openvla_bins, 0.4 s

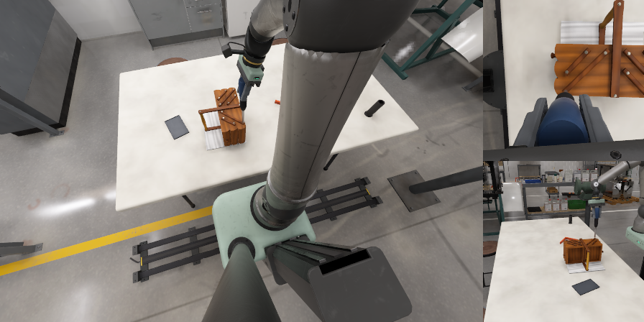R 2 -254 607, -25 47 85, -32 -87 39, 34. Base. Camera 793, 0 -40 -91

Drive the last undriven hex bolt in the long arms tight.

125 131 127 128 128 128 56 128 128 128
